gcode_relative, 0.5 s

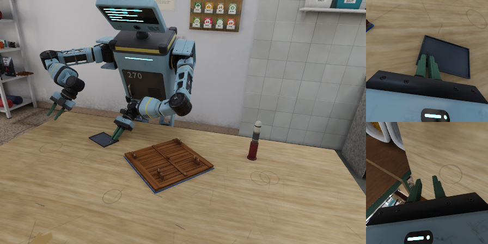R 492 -352 135, 46 -45 -77, -24 77 -59, 28. L 413 -44 18, 73 -28 -62, -36 -93 0, 8. Base. Camera 1441 574 646, -89 -20 -41, -24 97 4

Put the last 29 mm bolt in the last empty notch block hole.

T2 G91 G1 X0.9 Y0.8 Z12.5 A0.0 B0.5 C0.5 S0.4
